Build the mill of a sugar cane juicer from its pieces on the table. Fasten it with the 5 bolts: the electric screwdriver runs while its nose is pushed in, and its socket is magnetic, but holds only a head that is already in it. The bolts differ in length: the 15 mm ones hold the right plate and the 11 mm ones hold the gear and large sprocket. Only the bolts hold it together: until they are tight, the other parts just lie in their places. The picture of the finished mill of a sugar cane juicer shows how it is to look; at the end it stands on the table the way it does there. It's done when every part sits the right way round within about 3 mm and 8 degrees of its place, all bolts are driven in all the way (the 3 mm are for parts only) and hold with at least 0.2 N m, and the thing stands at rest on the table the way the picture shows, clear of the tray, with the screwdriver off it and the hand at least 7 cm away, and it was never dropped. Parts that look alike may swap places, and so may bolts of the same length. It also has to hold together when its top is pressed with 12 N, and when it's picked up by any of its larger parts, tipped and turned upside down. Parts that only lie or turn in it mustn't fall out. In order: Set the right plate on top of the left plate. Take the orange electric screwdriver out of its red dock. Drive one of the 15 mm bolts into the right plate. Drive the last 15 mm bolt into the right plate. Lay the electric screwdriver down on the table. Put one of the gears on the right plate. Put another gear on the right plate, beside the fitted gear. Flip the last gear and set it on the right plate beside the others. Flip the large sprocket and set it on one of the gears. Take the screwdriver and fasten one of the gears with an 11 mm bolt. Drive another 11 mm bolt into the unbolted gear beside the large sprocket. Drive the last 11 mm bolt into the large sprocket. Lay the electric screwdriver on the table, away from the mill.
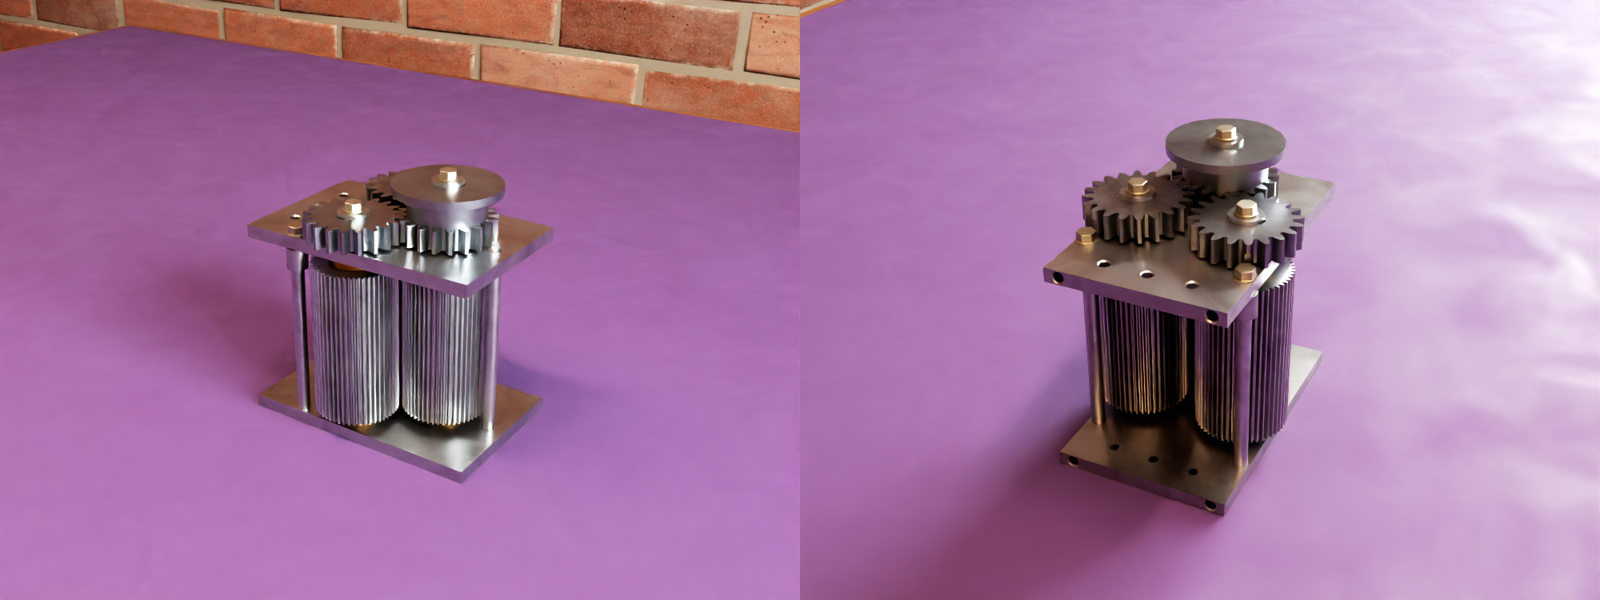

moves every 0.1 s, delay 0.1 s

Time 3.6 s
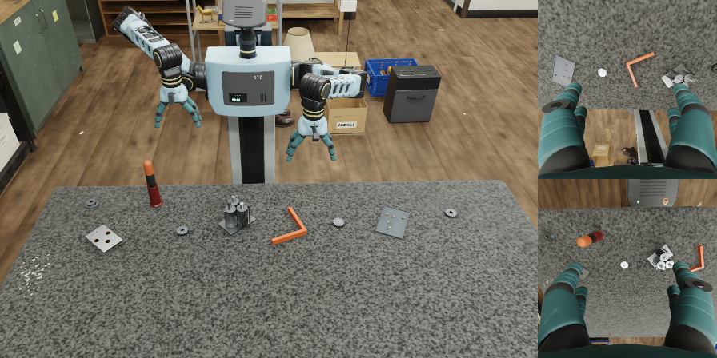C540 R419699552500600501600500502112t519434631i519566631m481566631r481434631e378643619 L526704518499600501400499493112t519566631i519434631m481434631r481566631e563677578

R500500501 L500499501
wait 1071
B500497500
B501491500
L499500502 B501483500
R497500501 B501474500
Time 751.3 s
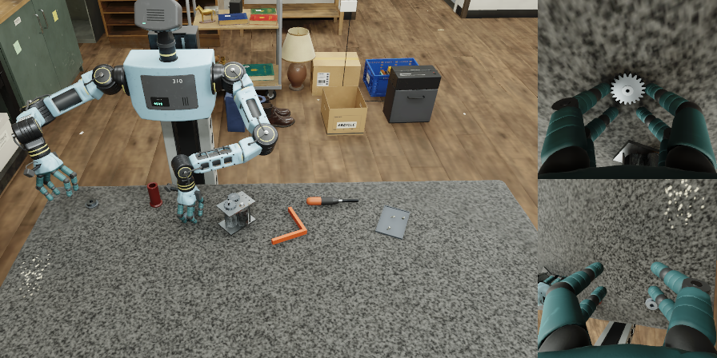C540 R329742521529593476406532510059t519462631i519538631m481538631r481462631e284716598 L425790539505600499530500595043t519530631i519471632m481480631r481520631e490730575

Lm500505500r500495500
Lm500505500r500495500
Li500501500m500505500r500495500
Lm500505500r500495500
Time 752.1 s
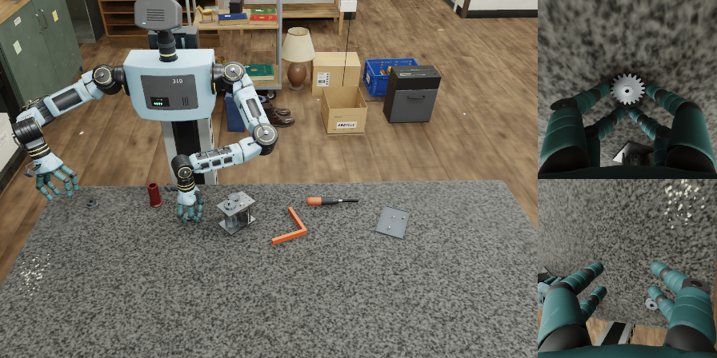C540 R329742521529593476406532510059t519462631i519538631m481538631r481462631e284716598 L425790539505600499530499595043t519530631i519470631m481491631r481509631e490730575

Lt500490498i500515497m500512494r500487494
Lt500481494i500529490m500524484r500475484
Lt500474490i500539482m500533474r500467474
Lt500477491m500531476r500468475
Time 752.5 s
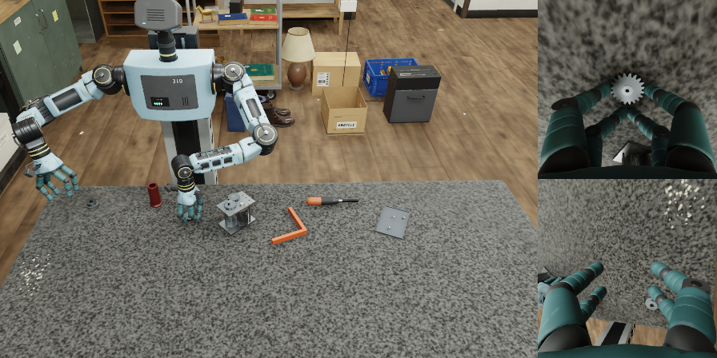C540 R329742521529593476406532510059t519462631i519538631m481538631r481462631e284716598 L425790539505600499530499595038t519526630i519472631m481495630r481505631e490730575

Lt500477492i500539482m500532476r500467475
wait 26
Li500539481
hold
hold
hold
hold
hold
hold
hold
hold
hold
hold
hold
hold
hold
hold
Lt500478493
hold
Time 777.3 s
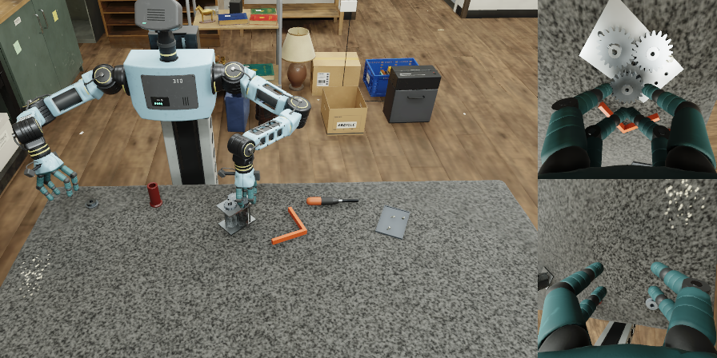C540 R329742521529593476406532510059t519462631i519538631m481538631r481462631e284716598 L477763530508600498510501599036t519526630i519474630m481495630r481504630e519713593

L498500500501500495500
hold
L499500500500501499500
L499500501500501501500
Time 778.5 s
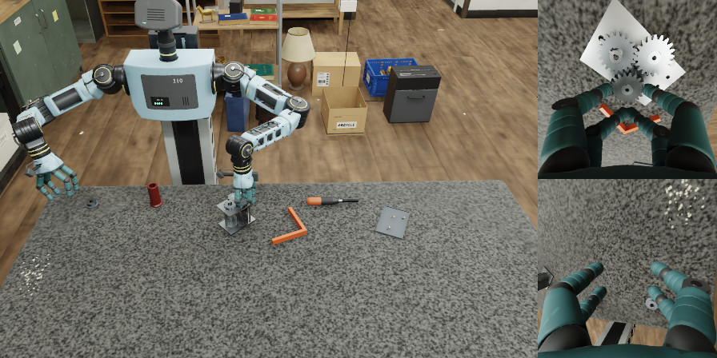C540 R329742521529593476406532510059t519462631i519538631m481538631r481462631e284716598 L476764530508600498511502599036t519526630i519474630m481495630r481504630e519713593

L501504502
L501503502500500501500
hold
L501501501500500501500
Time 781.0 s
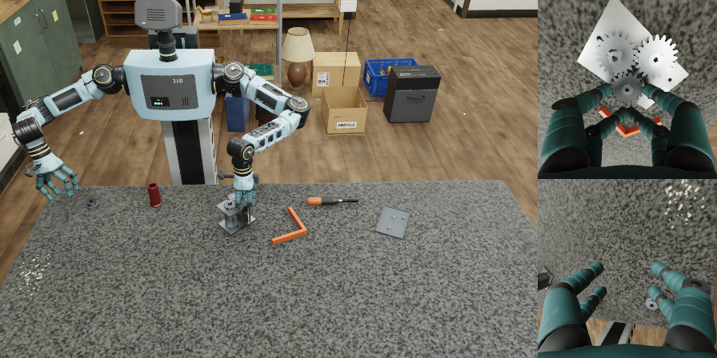C540 R329742521529593476406532510059t519462631i519538631m481538631r481462631e284716598 L476766530506600497511502599036t519526630i519474630m481495630r481504630e519713593

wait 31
Li501538481
Lt500477492
Li501538481
Li501538481
Li501538481
Li501538481
Li501538481
Li501538481
Li501538481
Li501538481
Li501538481
Li501538481
Li501538481
Li501538481
Li501538481
Li501538481
Li501538481
Li501538481
Li501538481
Li501538481
Li501538481
Li501538481
Li501538481
Li501538481
Li501538481
Li501538481
Li501538481
Li501538481
Li501538481
Li501538481
Li501538481
Li501538481
Li501538481
Li501538481
Li501538481
Li501538481
Li501538481
Li502538481
Li502538481
Li502538481
Li502538481
Li502538481
Li502538481
Li502538481
Li502538481
Li502538481
Li502538481
Li502538481
Li502538481
Li502538481
Li502538481
Li502538481
Li502538481
Li502538481
Li502538481
Li502538481
Li502538481
Li502538481
Li502538481
Li502538481
Li502538481
Li502538481
Li502538481
Li502538481
Li502538481
Li502538481
Li502538481
Li502538481
Li502538481
Li502538481
Li502538481
Li502538481
Li502538481
Li502538481
Li502538481
Li503538481
Li503538481
Li503538481
Li503538481
Li503538481
Li503538481
Li503538481
Li503538481
Li503538481
Li503538481
Lt499476491i503538481
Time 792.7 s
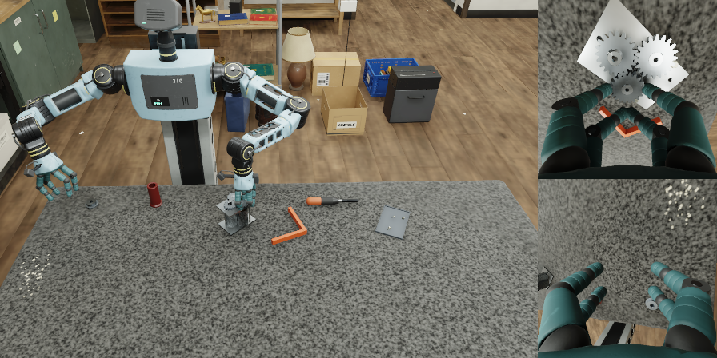C540 R329742521529593476406532510059t519462631i519538631m481538631r481462631e284716598 L476766530506600497511502599036t519526630i519474630m481495630r481504630e519713593

Li503538481
Li503538481
Li503538481
Li503538481
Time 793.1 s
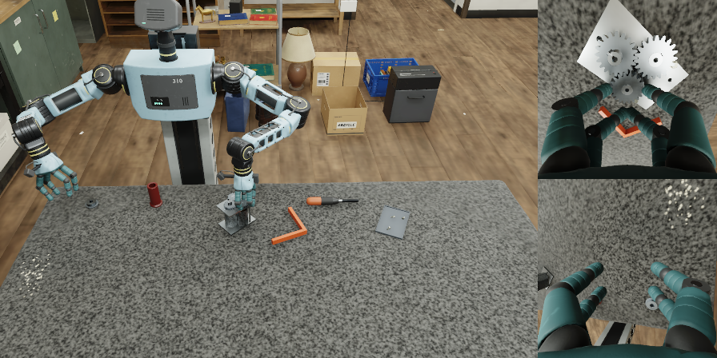C540 R329742521529593476406532510059t519462631i519538631m481538631r481462631e284716598 L476766530506600497511502599036t518525630i519474630m481495630r481504630e519713593

Li503538481
Li503538481
Li503538481
Li503538481
Li503538481
Li502538481
Li502538481
Li502538481
Li502538481
Li502538481
Li502538481
Li502538481
Li502538481
Li502538481
Ri500499500m500499500r500501500 Lt500480493i502533486m500528481r500471480
R501501503t500501500 Lt500491498i501515496m500513493r500487493
R501504506501499501500t500502500i500498500m500498500r500502500 Lt500501500i500499500m500499500r500501500
R501510510501499502500t500504500i500494500m500494500r500506500 Lt500503500i500497500m500497500r500503500
R501516515502498503500t500509499i500486498m500486498r500514498 Lt500501500i500500499m500500499r500500499
R500524522503497505500t500515498i500478496m500478496r500522496 L501497501t500501500i500499500m500499500r500501500
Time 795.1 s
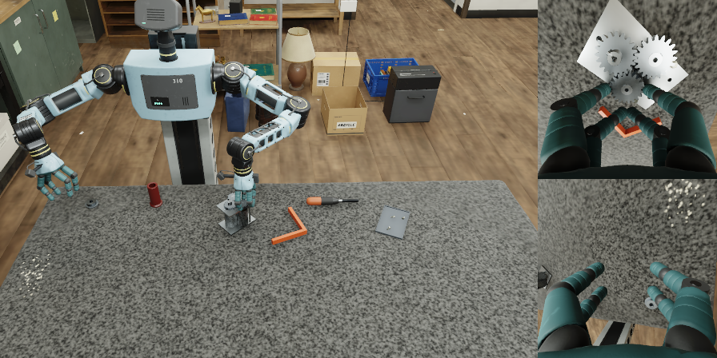C540 R329744522528593477405531510056t519464631i519536631m481536631r481464631e284716599 L476766530506600497511502599040t518527630i519471631m481493631r481507631e519713593

R498530531505496506500t500501500i500501500m500501500r500500501 L501493500t500503500i500498500m500497500r500503500
R498537539506496507500r500493501 L501485500t500516500i500485500m500474500r500526500
R498540545507495508500t500495501i500509502m500509502r500491502 L502477501t500506500i500494500m500482500r500518500
R498541549507495509500t500498501i500504501m500504501r500495501 L504469497498500503500t500511500i500488500m500476500r500524500
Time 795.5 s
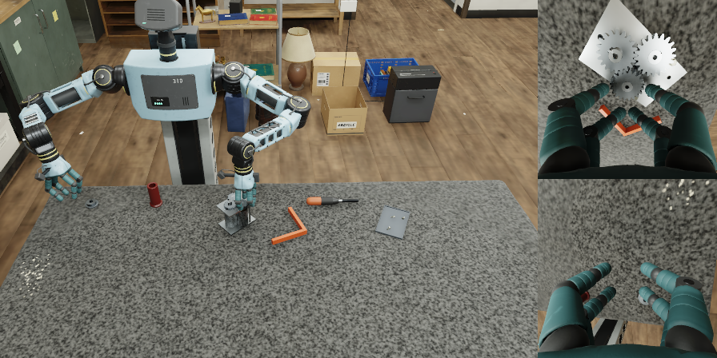C540 R328755533521596483403523507044t519469631i519529631m481529630r481471631e280713608 L477764530506600497511502599057t518537631i519464631m481481631r481518631e519712593

R497539551507494509500r500499500 L507465493497501508500t500501500i500497500m500487500r500513499
R497535553507495510500 L511465486494501512500i500498500m500489500r500511500
R497531554507495510500 L514467483492501514500t501497500i500503500
R498529552507495510500 L515472483491501513500
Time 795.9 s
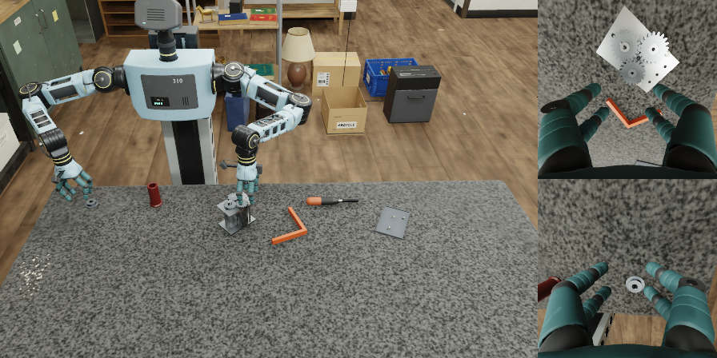C540 R327767548513599490401513503047t519468632i519531631m481531631r481469631e277707615 L478754527499600494511506599065t518540631i519459631m481465631r481535631e521710595

R499529547507495509500 L514476485492501511500r500502500
R500529534505496507500 L510483489494500508500
R500529520 L507488492495500506500
R501524509 L503494496
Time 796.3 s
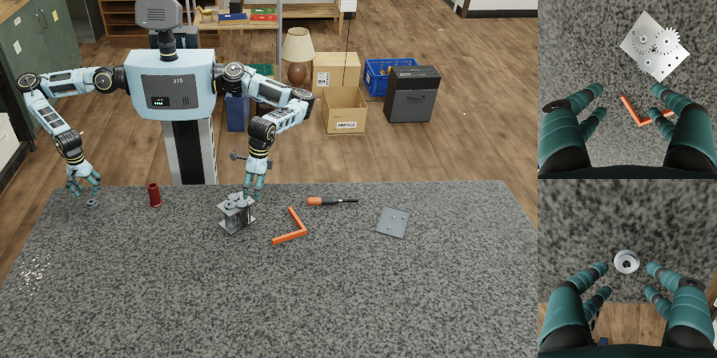C540 R326778564502600498400502498047t519468632i519531631m481531631r481469631e276701618 L483745522486598485511516598061t519538631i519461631m481462631r481538631e523707598

R501518503
R501510502
hold
hold
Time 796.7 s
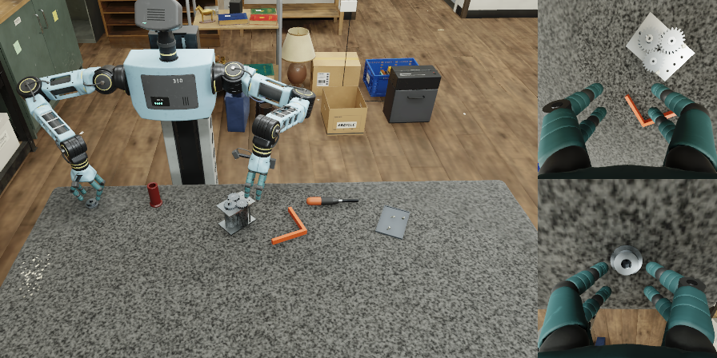C540 R326785566501600499400501497047t519468632i519531631m481531631r481469631e276705618 L483744520483597483510519598060t519538631i519462631m481462631r481538631e523707599

hold
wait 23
R500501501
R500503501
R500505502
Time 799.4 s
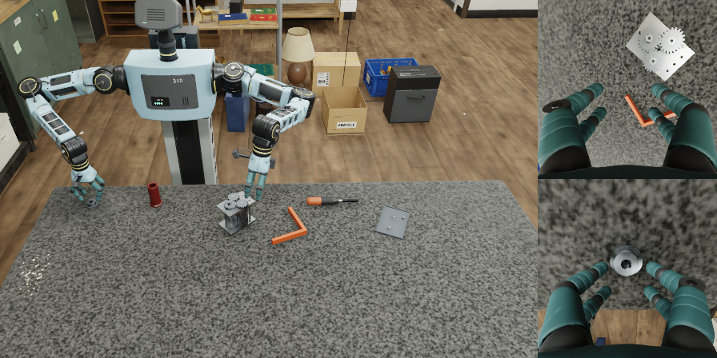C540 R326785566501600499400501497047t519468632i519531631m481531631r481469631e276705618 L483744520483597483510519598060t519538631i519462631m481462631r481538631e523707599

R500508502
R501509502
R501509502
R501507502
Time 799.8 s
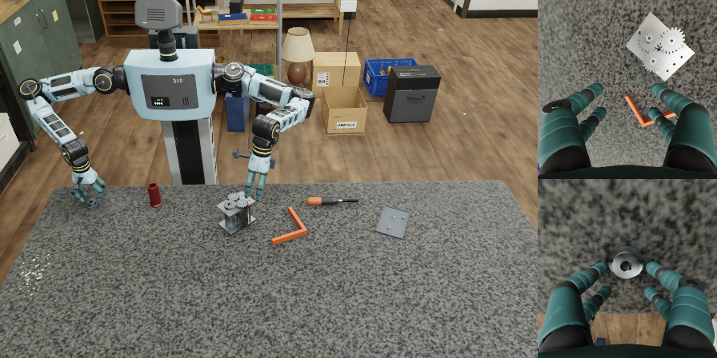C540 R326788567501600499400501498047t519468632i519531631m481531631r481469631e277707618 L483744520483597483510519598060t519538631i519462631m481462631r481538631e523707599

R501504502500499501500
hold
hold
R500500501500500500500
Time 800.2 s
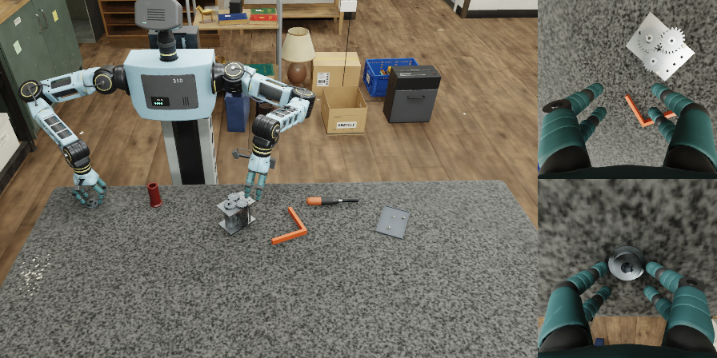C540 R326789567500600499400500497047t519468632i519531631m481531631r481469631e277708618 L483744520483597483510519598060t519538631i519462631m481462631r481538631e523707599

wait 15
R500499500
R501499499t500506499i500495500m500495500r500504500
hold
Rt500506500i500495500m500495500r500505500
Rt500505500i500499500m500495500r500505500
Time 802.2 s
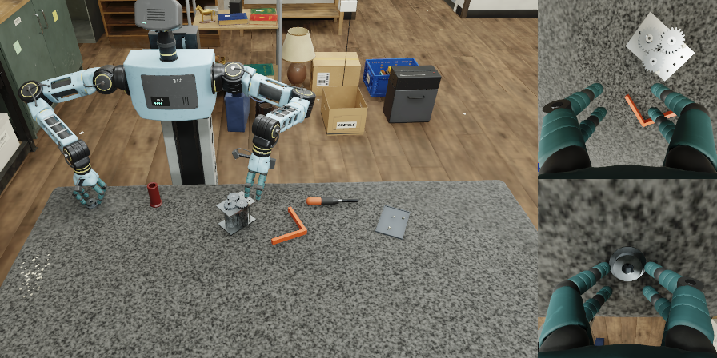C540 R327789567500600499400500497040t519472631i519529631m481528631r481471631e277709618 L483744520483597483510519598060t519538631i519462631m481462631r481538631e523707599

Rt500505500m500495500
Rt500505500m500495500r500504500
Rt500503500m500495500r500504500
Rt500499500m500495500r500504500
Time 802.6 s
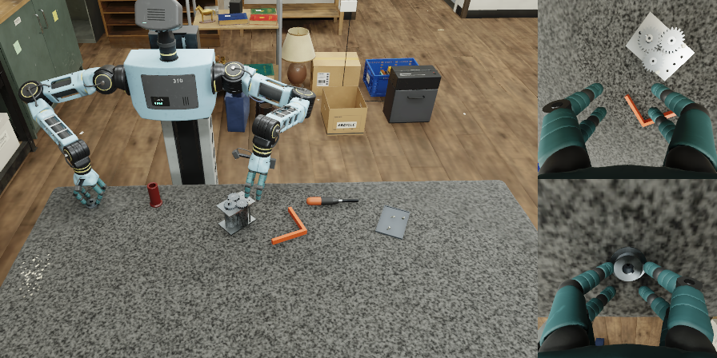C540 R327789567500600499400500497035t519477631i519528631m481523631r481476631e277709617 L484744520483597483510519598060t519538631i519462631m481462631r481538631e523707599

Rt500499500m500495500r500504500
Rm500495500r500504500
Rm500495500r500504500
Rm500495500r500504500
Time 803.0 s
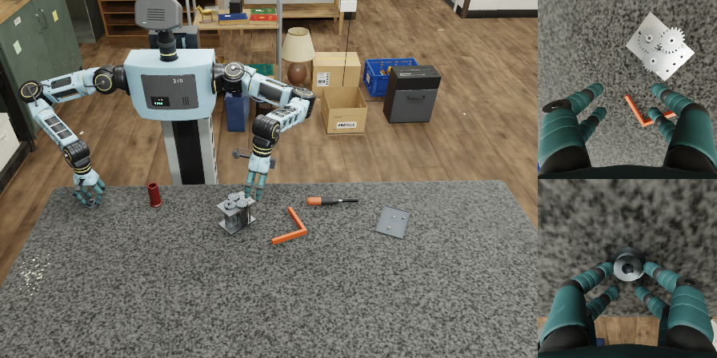C540 R327789567500600499400500497036t519476631i519528631m481518631r481481631e277709618 L484744520483597483510519598060t519538631i519462631m481462631r481538631e523707599

Rm500495500r500504500
Rm500495500r500504500
Rm500495500r500504500
Rm500495500r500499500
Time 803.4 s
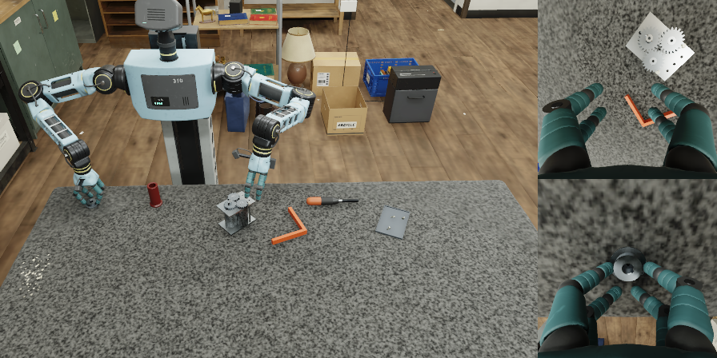C540 R327789567500600499400500497036t519476631i519528631m481512631r481485631e277709618 L484744520483597483510519598060t519538631i519462631m481462631r481538631e523707599

Rm500495500
Rm500495500
Rt500511496i500484495m500487493r500515494
Rt500520493i500470489m500476484r500529486
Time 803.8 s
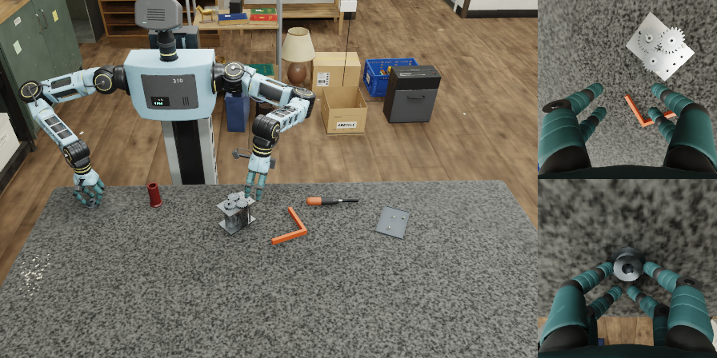C540 R327789567500600499400500497036t519476631i519528631m481506631r481485631e277709618 L484744520483597483510519598060t519538631i519462631m481462631r481538631e523707599

Rt500526489i500462482m500471477r500535479
Ri500464483m500473479r500530480
Rr500530480
hold
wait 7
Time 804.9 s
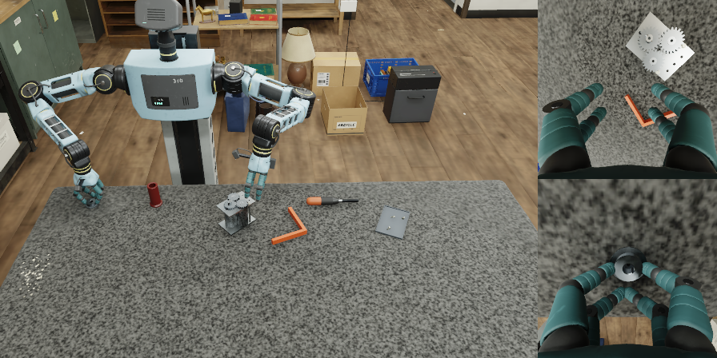C540 R327789567500600499400500497029t519479630i519524630m481502628r481492629e277709617 L484744520483597483510519598060t519538631i519462631m481462631r481538631e523707599

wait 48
Ri500464482
hold
hold
hold
hold
hold
hold
hold
hold
hold
hold
hold
hold
hold
hold
hold
R500499501 L498499501i500501500m500501500r500499500
R500497501 L495499501500501502500
R500494501 L490499502500502504500t500497500i500504500m500504500r500496500
R499489501 L484499503500504506500t500494500i500510500m500509500r500491500
R500484501 L477498505500505509500t500489499i500516498m500515498r500485498
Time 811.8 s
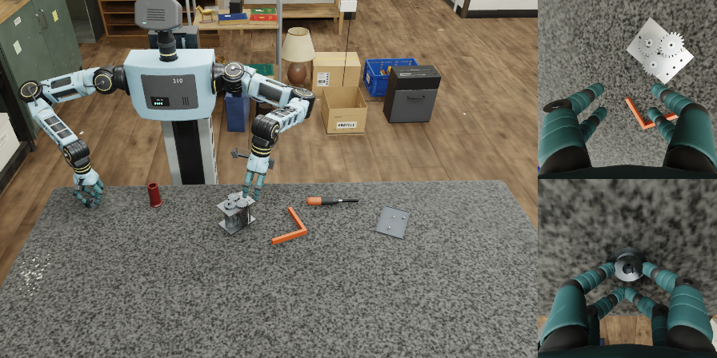C540 R327788567500600499400500497029t519479630i519524630m481502628r481492629e277708618 L481744521479596483511519597054t519535631i519465631m481466631r481535631e523707599

R501479500499500500500 L470498506500507512500t500500501i500499500m500499500r500501500
R505480496496500498500 L462497509500509516500i500495500r500504500
R512485489492499497500 L456496513500510518500t500505501i500493501m500493501r500507501
R519492482488498495500 L454494516500510520500t500501500e500504502
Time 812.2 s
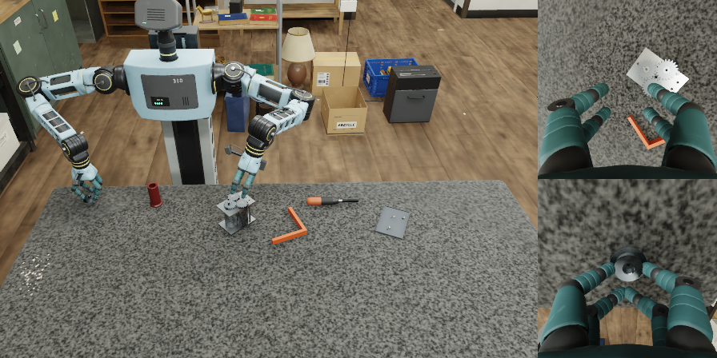C540 R327782566501600497400501497029t519479630i519524630m481502628r481492629e276705618 L470743522465593485516521596051t519534631i519467631m481467631r481532631e523708598

R525497476485497494500 L455494517500509521500r500501500
R528500473483496492500 L458491518500508522500t500497500i500504500m500504500r500496500
R531501472481495492500 L459489519500508523500t500494499i500509499m500509499r500490499
R532500471480494491500 L460487520501507523500t500490498i500515497m500515497r500484497
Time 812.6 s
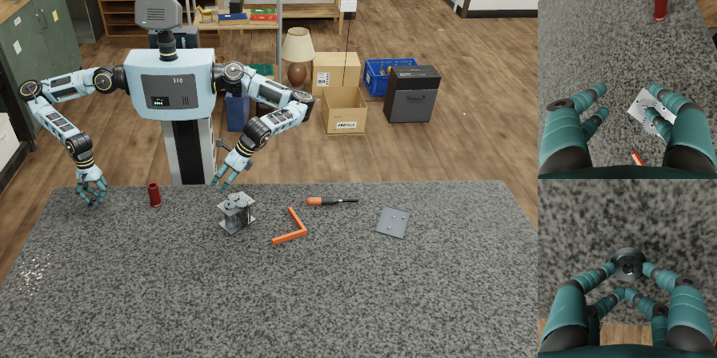C540 R336782557508598481401507493029t519479630i519524630m481502628r481492629e277708617 L454741528443582490521526594050t519533631i519467631m481467631r481532631e523710599

R533498471480494491500 L461487521501506523500t499500500i500499500m500499500r500501500
R532496471480493491500 L463487521502505524500
R531493473480493492500 L466487521502504524500t500505501
R531491475480492492500 L469486520502503524500
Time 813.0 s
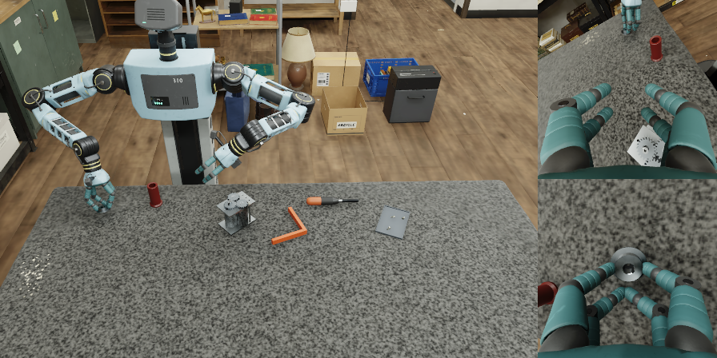C540 R347782547520590461402514483029t519479630i519524630m481502628r481492629e279715616 L440736534423564495520530593044t518531631i519470630m481471631r481529631e523713601

R531491476480492492500 L471485520503502524500r500502500
R531491478481491492500 L471485519503501522500
R530489481481491492500e506515497 L470488518504500520500
R529487484481490492500 L469493514503499516500e497511500
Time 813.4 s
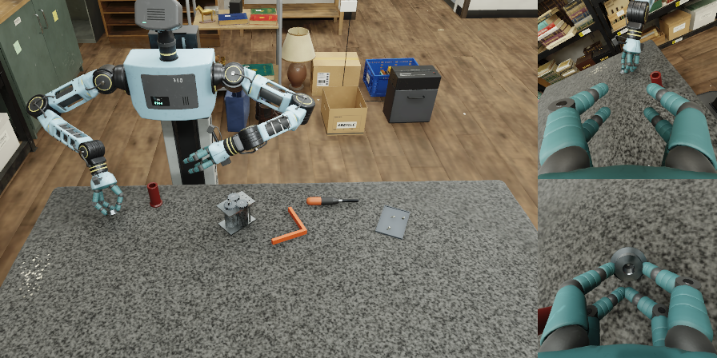C540 R357779538532577445406518470029t519479630i519524630m481502628r481492629e281722615 L429731541409542499513532594048t519532631i519468631m481468631r481532631e523716604

R529485486481490492500 L470500509
R529485486481489492500 L474504504
R530485487482489492500 L481506501
R529485488482489492500 L488505500
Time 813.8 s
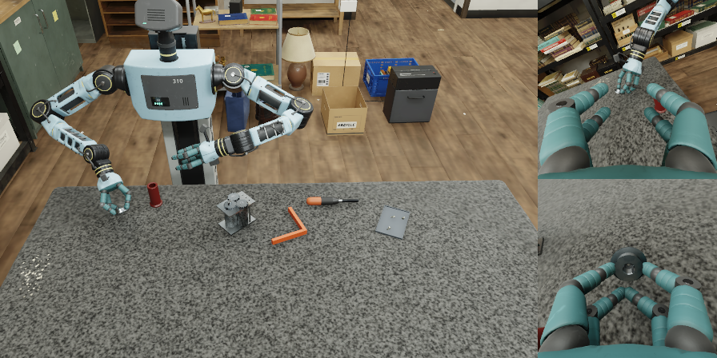C540 R367774532545560435412518456029t519479630i519524630m481502628r481492629e283726614 L419730543405532499509531595048t519532631i519468631m481468631r481532631e522720603

R529483490482489492500
R528482491482488493500
R528482493482488493500
R526482495482487493500
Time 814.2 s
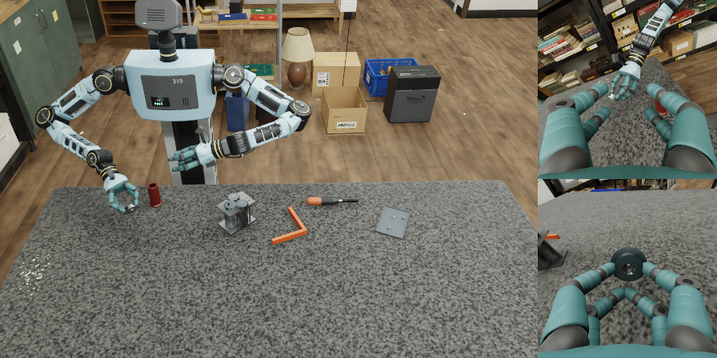C540 R377769527559542431420515441029t519479630i519524630m481502628r481492629e286732613 L417732543405532499509531595048t519532631i519468631m481468631r481532631e520722602

R524482497483487493500
R522483500483487493500
R522483502484487493500
R522484504484486493500
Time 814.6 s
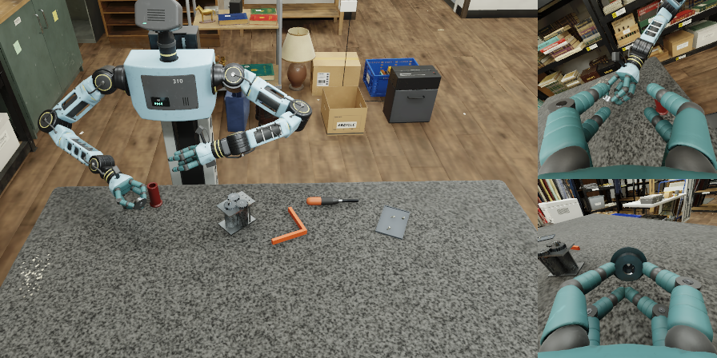C540 R386763526572524434431508428029t519479630i519524630m481502628r481492629e289735611 L417732543405532499509531595048t519532631i519468631m481468631r481532631e520721602

R522483504484486493500
R521483505484486493500
R520483507485486493500
R518483509485485493500
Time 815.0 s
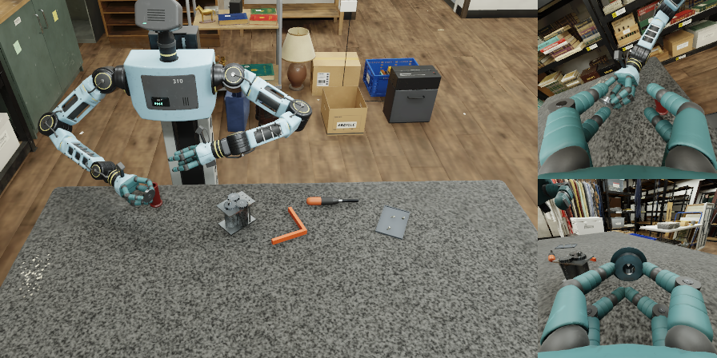C540 R394757527584504446446497416029t519479630i519524630m481502628r481492629e291735605 L417732543405532499509531595048t519532631i519468631m481468631r481532631e520721602

R517484512486485494500
R516485514486485494500
R515486516486485494500
R514486517486484493500
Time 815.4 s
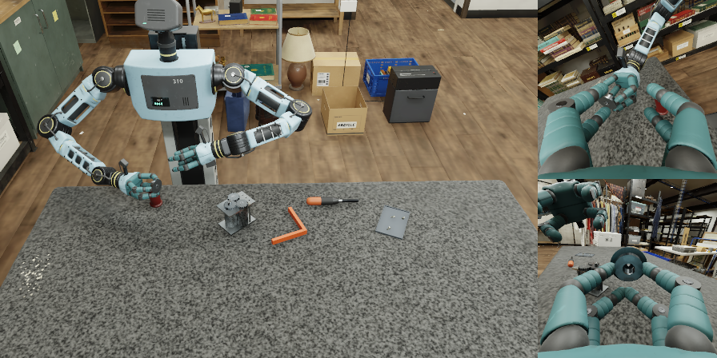C540 R400751531592489462460486409029t519479630i519524630m481502628r481492629e293734600 L417732543405532499509531595048t519532631i519468631m481468631r481532631e520721602

R512486517486484493500
R509486516487484494500
R507487515488485494500
R504489515490486495500
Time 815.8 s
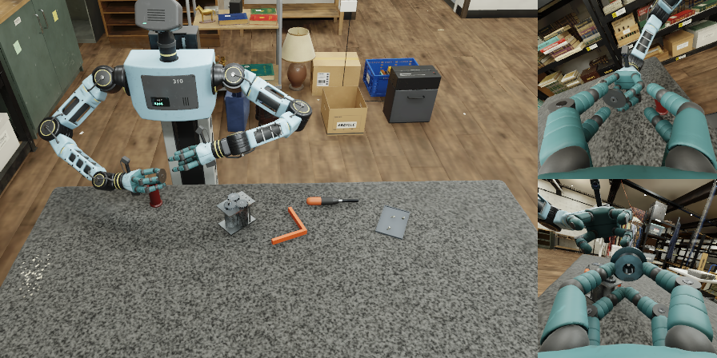C540 R404747536595479479474476407029t519479630i519524630m481502628r481492629e295734597 L417732543405532499509531595048t519532631i519468631m481468631r481532631e520721602

R503491515491487495500
R501493514492489496500
R501495512494491497500
R500496509496493498500
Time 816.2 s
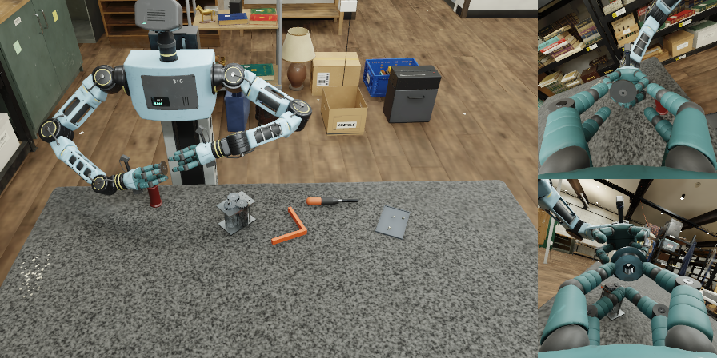C540 R405744541596472496486467407029t519479630i519524630m481502628r481492629e297734593 L417732543405532499509531595048t519532631i519468631m481468631r481532631e520721602

R500496506497495498500
hold
hold
R499499501
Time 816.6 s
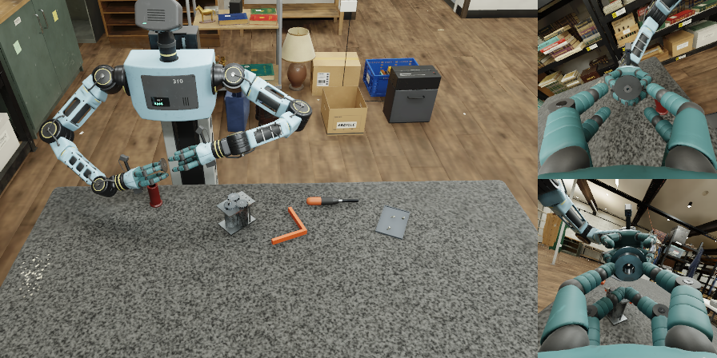C540 R405743542595470502491464407029t519479630i519524630m481502628r481492629e298734592 L417732543405532499509531595048t519532631i519468631m481468631r481532631e520721602

hold
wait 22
L498500501
L496501501500500501500
L492502500500501502500
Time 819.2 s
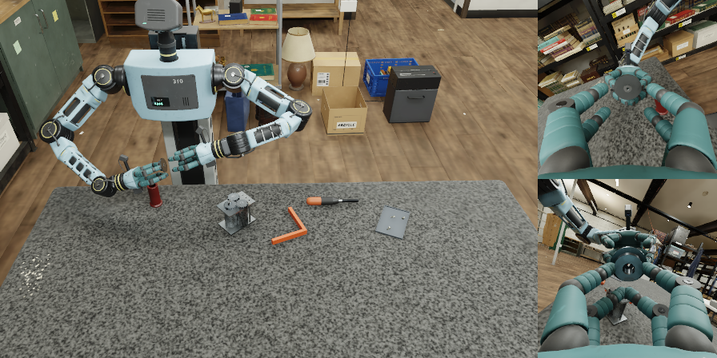C540 R405743542595470502490464407029t519479630i519524630m481502628r481492629e298734592 L417732543405532499509531595048t519532631i519468631m481468631r481532631e520722602

L489504500501501502500
R500499501 L485506500501501502500
L482507501
L482507501
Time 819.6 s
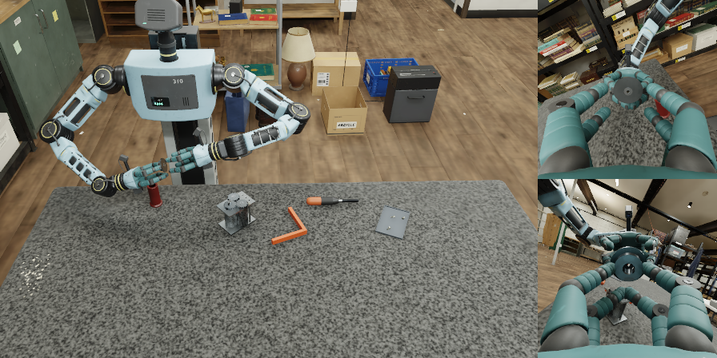C540 R405743542595470502490464407029t519479630i519524630m481502628r481492629e298734592 L414733543405530500509530595048t519532631i519468631m481468631r481532631e518724600

L484505501
L488504501
L491502501
L494502502
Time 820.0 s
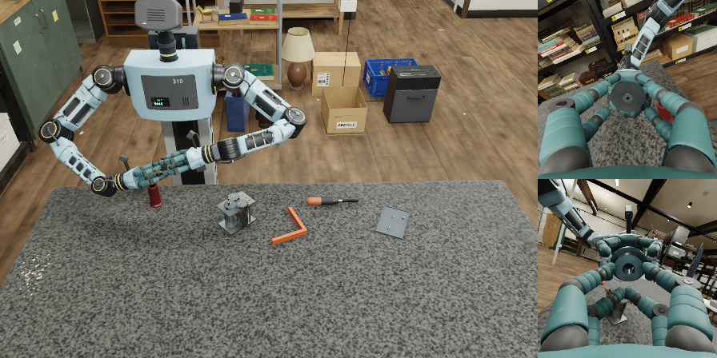C540 R405743542595470502490464407029t519479630i519524630m481502628r481492629e298734592 L408735542404529500509530595048t519532631i519468631m481468631r481532631e516727597

L496501501
hold
hold
hold
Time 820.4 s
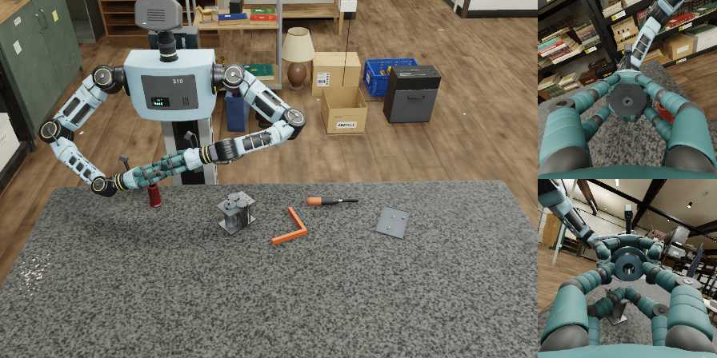C540 R405743542595470502490464407029t519479630i519524630m481502628r481492629e298734592 L406736543404529500509530595048t519532631i519468631m481468631r481532631e515727596

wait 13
L500499502
L500498502
L500498503
hold
hold
hold
